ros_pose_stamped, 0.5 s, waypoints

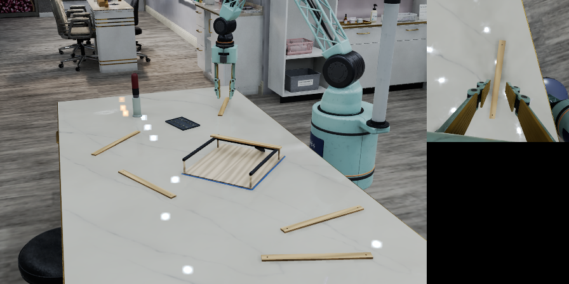R 408 -471 71, 1 -1 -100, -91 42 -1, 48. Base. Camera 1126 1828 786, -25 -89 -38, -96 28 -1
pose: {position: {x: 0.4083, y: -0.4713, z: 0.0708}, orientation: {x: -0.536, y: 0.844, z: -0.004, w: 0.001}}
gripper: {position: 0.0477}
base: {forward: 0.0000, left: 0.0000, turn_left: 0.000}

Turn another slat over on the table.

pose: {position: {x: 0.3816, y: -0.5345, z: 0.0808}, orientation: {x: -0.533, y: 0.839, z: 0.056, w: 0.093}}
